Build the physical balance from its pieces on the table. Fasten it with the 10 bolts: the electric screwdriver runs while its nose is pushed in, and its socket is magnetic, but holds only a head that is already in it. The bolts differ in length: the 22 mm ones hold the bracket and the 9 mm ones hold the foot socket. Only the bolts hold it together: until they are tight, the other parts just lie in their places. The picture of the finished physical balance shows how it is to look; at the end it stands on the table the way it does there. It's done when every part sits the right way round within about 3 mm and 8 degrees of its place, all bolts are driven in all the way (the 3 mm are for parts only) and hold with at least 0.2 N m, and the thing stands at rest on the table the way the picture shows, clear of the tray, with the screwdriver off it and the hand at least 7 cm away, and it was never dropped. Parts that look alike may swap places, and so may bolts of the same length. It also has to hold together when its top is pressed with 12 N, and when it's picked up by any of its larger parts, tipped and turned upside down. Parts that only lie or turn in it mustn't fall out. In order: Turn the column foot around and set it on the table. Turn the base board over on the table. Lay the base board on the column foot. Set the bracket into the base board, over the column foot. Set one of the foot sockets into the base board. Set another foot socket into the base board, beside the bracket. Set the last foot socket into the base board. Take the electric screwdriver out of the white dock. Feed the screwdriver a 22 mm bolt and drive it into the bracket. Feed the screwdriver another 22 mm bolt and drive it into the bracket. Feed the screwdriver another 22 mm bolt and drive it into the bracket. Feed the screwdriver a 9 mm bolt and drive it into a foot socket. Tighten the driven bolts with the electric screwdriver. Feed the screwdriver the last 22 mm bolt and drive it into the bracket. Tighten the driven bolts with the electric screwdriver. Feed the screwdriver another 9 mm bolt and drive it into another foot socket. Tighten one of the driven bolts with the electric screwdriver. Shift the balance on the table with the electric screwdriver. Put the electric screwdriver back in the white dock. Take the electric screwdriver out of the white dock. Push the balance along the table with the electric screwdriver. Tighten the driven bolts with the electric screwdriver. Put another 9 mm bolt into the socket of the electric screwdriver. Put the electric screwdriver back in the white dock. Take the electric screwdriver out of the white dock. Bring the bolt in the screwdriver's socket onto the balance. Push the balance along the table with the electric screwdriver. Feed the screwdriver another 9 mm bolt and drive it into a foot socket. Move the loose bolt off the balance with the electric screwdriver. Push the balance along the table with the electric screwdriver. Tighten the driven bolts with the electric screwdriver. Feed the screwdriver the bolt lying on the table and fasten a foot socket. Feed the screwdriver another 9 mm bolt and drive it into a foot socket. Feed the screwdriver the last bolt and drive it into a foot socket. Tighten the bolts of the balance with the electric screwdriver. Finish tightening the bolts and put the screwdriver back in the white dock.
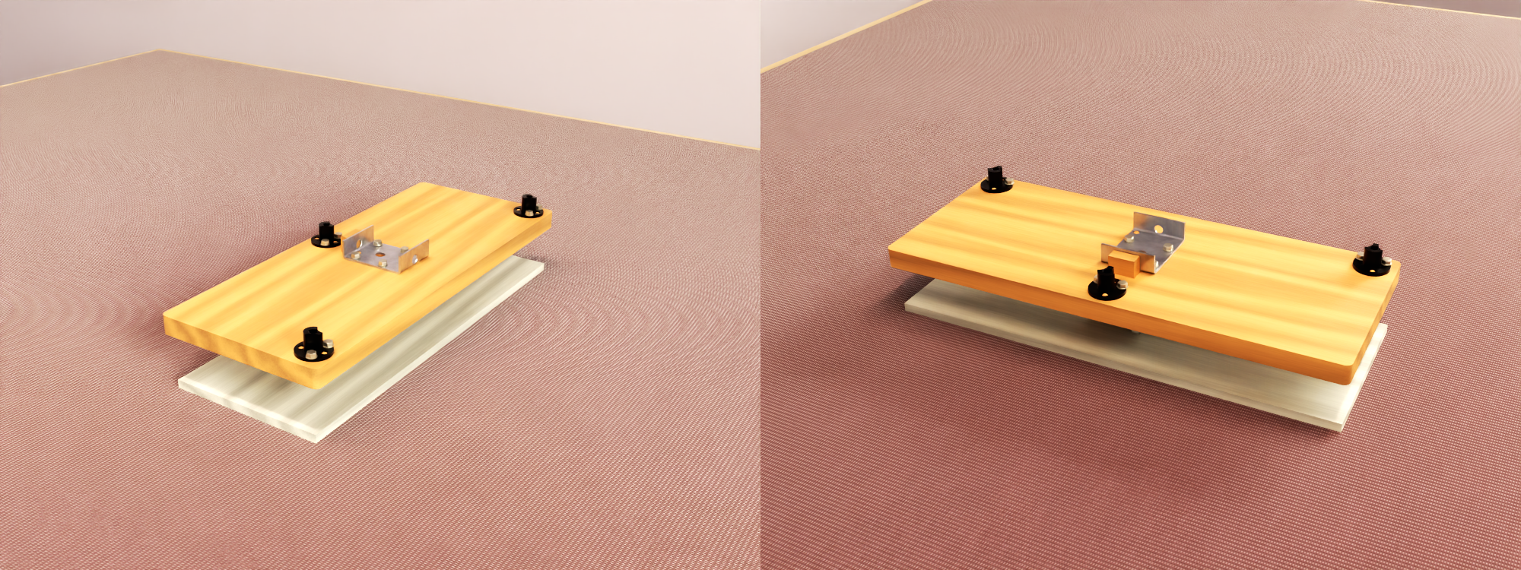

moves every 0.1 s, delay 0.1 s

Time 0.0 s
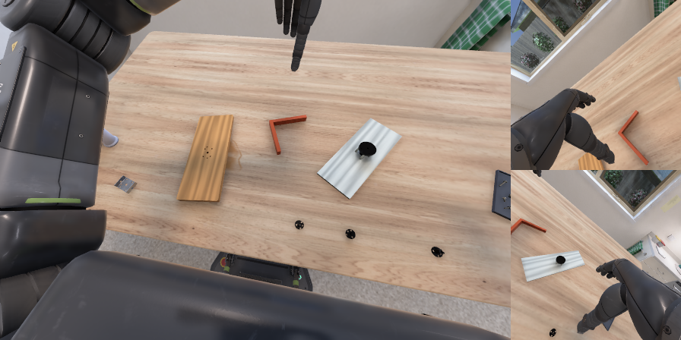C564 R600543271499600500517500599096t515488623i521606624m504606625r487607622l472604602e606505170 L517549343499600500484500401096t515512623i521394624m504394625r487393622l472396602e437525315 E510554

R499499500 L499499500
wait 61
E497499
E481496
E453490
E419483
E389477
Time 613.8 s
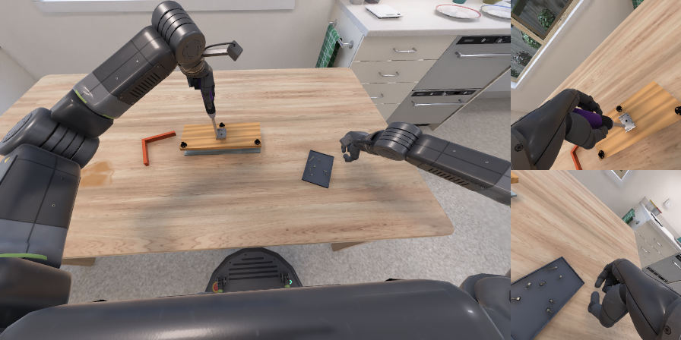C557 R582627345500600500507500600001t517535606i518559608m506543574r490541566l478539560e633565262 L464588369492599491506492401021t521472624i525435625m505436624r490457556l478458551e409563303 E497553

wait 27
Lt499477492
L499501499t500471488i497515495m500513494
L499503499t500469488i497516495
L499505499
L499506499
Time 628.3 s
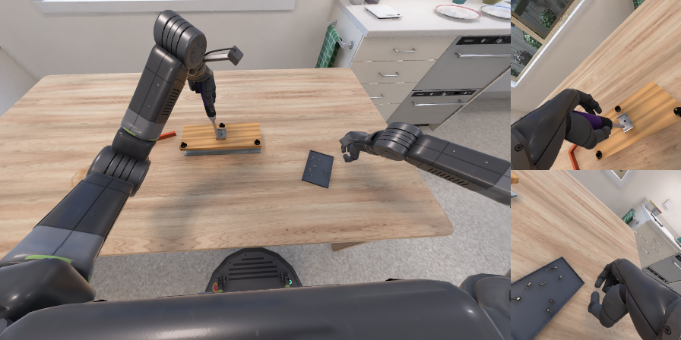C558 R583625347499600500507500600001t517535606i518559608m506543574r490541566l478539560e634563264 L466587370493599492507493401034t523478625i525429625m507428625r489457560l478459554e427583304 E497553

Lt485505499r502503509l500500503
Lt488501499r502502508l500500502
Lt493498499r501501505
Lt498497500l501501502
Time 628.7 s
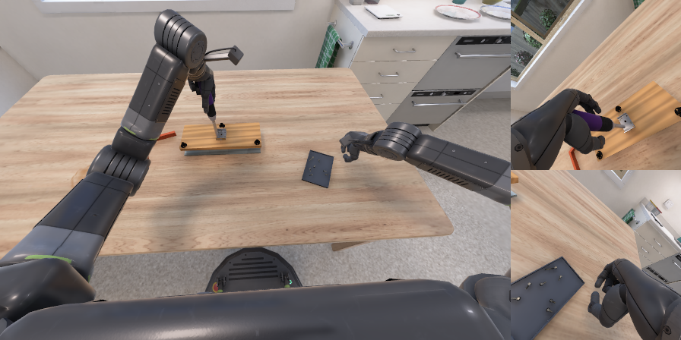C557 R583625347499600500507500600001t517535606i518559608m506543574r490541566l478539560e634563264 L466587371492599492507492401041t507485624i524429625m506429625r491459569l478460558e427583304 E497553

Lt501496500
Lt504496500r500501502
Lt505496500r500501500
Lt505496500
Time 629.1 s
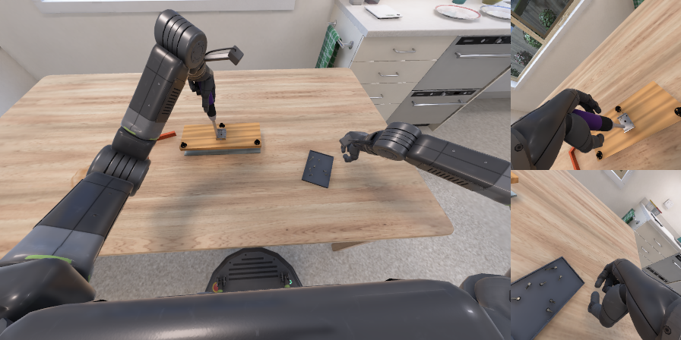C557 R583625347500600500507500600001t517535606i518559608m506543574r490541566l478539560e634563264 L466587371492599492507492401036t510480624i524429625m506429625r491460570l479461560e427583304 E497553

Lt504497500r500500499
Lt503499500r500500497
L499501498t503496500i500502500m500502500r500500497l500500499
Lt502491499i499505499m500504499r500500497l500500498
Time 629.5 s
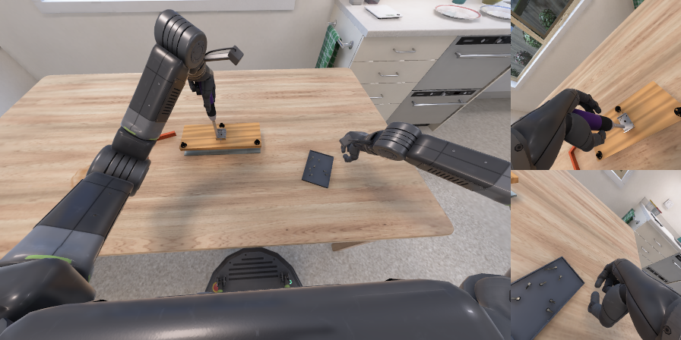C557 R583625347499600500507500600001t517535606i518559608m506543574r490541566l478539560e634563264 L466587371492599492507492401032t514477624i524429625m506429625r490460568l479461560e427583304 E497553

L499501498t502484496i499508498m500508497r500500497l501500497
Lt502479493i499510497m500510496r500500497
Lt502479494r500500497l501499497
L499500499t502478494i499510498m500509498r500500497
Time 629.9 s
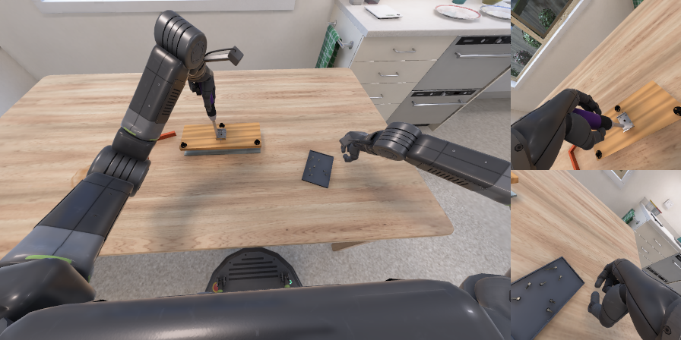C557 R583625347499600500507500600001t517535606i518559608m506543574r490541566l478539560e634563264 L466588370493599491507492401023t515472623i523434624m506434623r490460565l479461557e427583304 E497553

Lt502479493r500500497l500500498
L499501499r500500497l500500498
Lr500500497l500500498
Lm499508497r500500497l500499498
Lr500500497l500499498
L499500499
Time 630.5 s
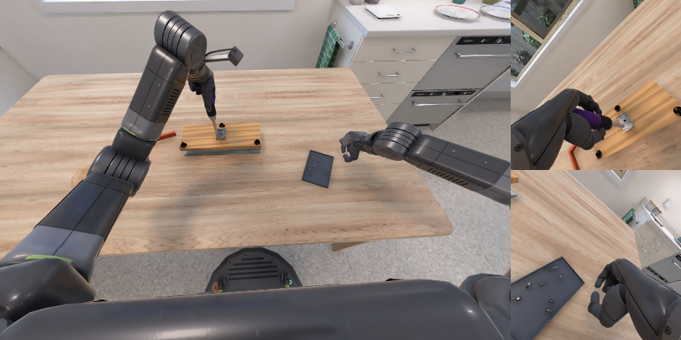C557 R583625347500600500507500600001t517535606i518559608m506543574r490541566l478539560e634563264 L466588370493599492507492401023t516472623i524434625m506434624r490460561l479460553e427583304 E497553

Lr500500497l500499499
Ll500499499
Lr500499497e512510498
hold
hold
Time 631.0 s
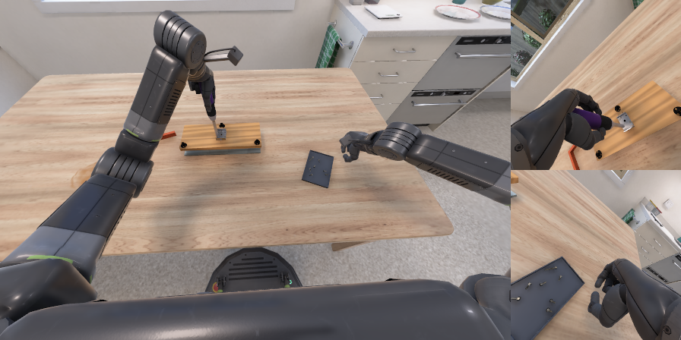C557 R583625347500600500507500600001t517535606i518559608m506543574r490541566l478539560e634563264 L466588370493599491507492401023t516472623i524434625m506434624r490459558l478459551e430586304 E497553

Lr500499498
hold
Li498510497r500499499
Lt501479493r500499499
hold
Lr500499499
hold
